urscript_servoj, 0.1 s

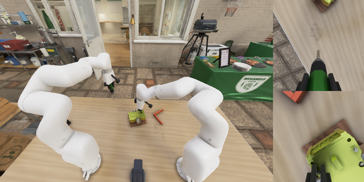R joints 30 19 9 114 -4 47 150, 472 -7 108, 0 -1 -100, -95 32 0, 6. L joints 8 3 0 99 0 77 -107, 554 265 314, 1 1 -100, -91 41 -1, 32. Camera -76 4 816, 75 4 -66, 5 -100 0
servoj([0.5215, 0.3258, 0.1531, 1.9903, -0.0678, 0.8288, 2.6101]) # right
rq_move(237) # right
servoj([0.1325, 0.0534, 0.0033, 1.7317, -0.0064, 1.3434, -1.8630]) # left
rq_move(163) # left

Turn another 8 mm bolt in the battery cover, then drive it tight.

servoj([0.5280, 0.3233, 0.1472, 1.9883, -0.0679, 0.8337, 2.6412]) # right
rq_move(235) # right
servoj([0.1326, 0.0517, 0.0034, 1.7308, -0.0067, 1.3441, -1.8629]) # left
rq_move(193) # left
